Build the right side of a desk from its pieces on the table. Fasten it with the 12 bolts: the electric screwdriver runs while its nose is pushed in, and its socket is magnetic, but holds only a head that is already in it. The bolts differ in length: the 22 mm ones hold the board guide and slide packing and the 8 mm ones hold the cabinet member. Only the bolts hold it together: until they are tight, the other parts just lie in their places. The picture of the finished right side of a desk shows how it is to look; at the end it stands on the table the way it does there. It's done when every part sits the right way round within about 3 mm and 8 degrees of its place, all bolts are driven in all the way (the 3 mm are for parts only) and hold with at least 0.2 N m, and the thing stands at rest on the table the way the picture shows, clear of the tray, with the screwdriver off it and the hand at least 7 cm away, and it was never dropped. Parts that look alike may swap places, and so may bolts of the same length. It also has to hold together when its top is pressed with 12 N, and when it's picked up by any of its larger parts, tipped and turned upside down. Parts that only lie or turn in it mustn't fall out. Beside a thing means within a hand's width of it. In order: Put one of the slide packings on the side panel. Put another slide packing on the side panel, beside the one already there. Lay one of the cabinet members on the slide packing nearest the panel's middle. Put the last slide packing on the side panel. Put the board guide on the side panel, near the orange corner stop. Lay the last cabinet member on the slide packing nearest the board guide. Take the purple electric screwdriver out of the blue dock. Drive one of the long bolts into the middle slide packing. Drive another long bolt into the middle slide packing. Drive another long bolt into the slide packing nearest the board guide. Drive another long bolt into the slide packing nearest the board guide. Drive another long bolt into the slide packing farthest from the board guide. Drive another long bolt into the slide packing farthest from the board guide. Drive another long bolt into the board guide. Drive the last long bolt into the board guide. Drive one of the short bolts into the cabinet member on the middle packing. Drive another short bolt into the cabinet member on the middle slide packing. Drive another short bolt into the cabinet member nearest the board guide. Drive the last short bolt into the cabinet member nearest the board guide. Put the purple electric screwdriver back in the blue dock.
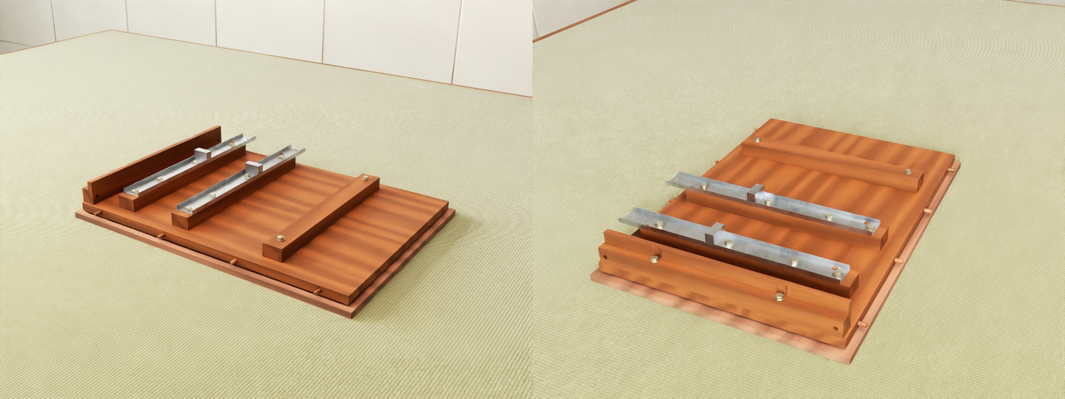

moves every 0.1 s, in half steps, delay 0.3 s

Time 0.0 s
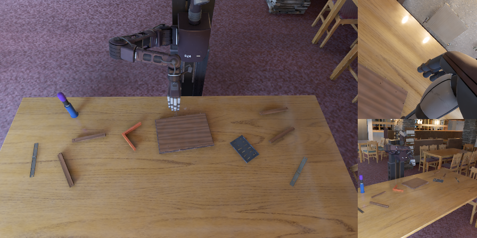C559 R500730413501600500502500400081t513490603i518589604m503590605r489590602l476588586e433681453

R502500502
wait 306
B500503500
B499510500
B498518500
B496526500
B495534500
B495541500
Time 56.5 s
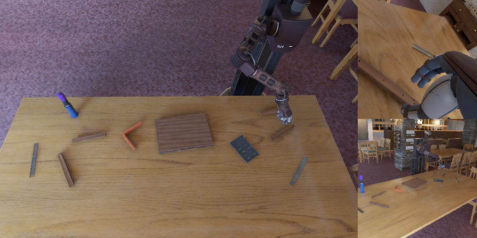C559 R652774412501600501550500414025t513523603i520561605m505561604r492533553l482533548e583704460

R528568482r500500502
R518556490
R508542496
R504530498
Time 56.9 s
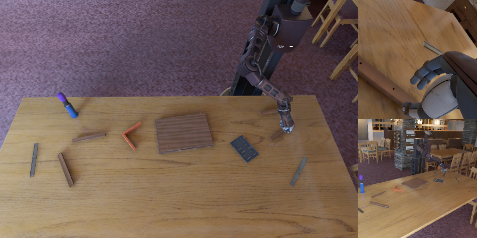C559 R659789406501600501550501414031t512518604i520562606m505562605r492533555l482533550e594714456

R502518500
R502508502
hold
R502500502
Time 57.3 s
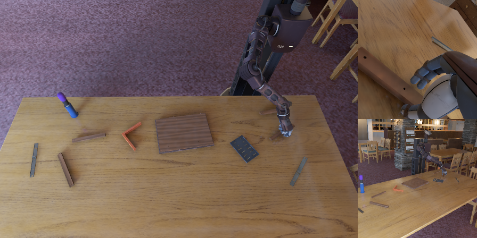C559 R660795405501600501550500414033t512517604i520562606m505562605r492533555l482533550e596719456

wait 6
R502500502
R502504502
R502506502
R500506502
R502498502
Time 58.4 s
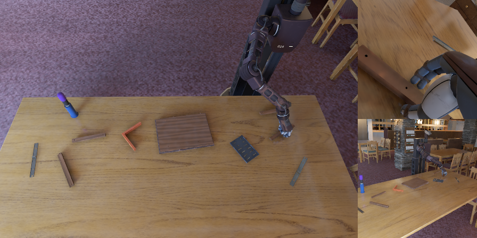C559 R660796406501600501550500414033t512517604i520562606m505562605r492533555l482533550e597720456

hold
hold
hold
hold
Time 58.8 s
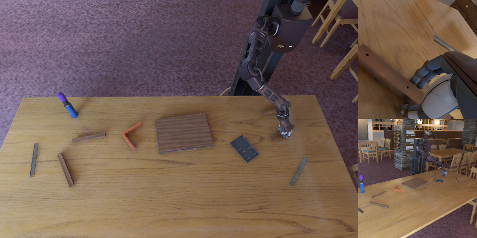C559 R660796406501600501550500414033t512517604i520562606m505562605r492533555l482533550e597720456

hold
R500500500t500506500i500494500m500495500
hold
Rt500505500i500493500m500495500
Rt500504500i500493500m500495500
Rt500504500i500493499m500495500
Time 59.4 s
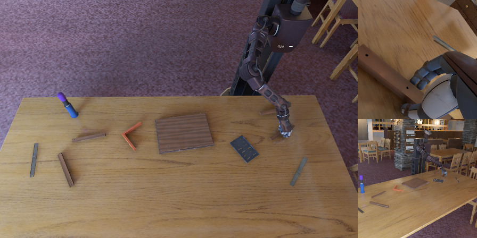C559 R660796405501600501550500414025t512521604i520558606m505558605r492533555l482533550e597720456

Rt500504500i500493499m500495500
Rt500499500i500498499m500495500
Rt500505499i499496499m500499499
Rr500501498l500500498
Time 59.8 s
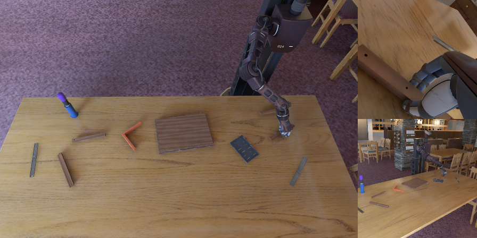C559 R660796405501600501550500414017t513523605i520553606m505553606r492533555l482533550e597720456

Rr500500498
R502500502i500497499r500500498
Rr500500498l501501498
hold
Rl500501499
Rt501506498r500501499
hold
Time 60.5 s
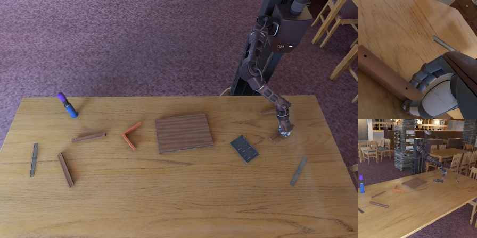C559 R660796406501600501550500414017t512523605i520552606m505553605r492534552l482534547e597720456

R502498502
R502494502m500498500
R502484502t501505499
R502468502
R502452502
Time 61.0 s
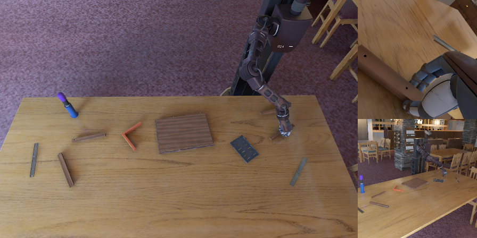C559 R660796406501600501550500414017t512523604i520553606m505554605r492535551l482534546e596720456

R500440502
R500440500
R502452502
R502470502
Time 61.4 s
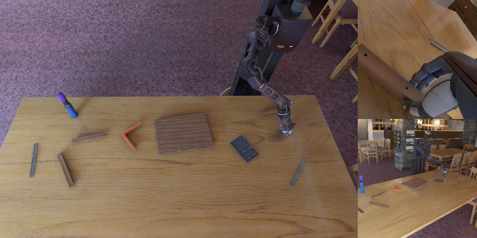C559 R660790406501600501550500414017t513523604i520553606m506553606r492535551l482534546e594715456

hold
Rm500498499
hold
hold
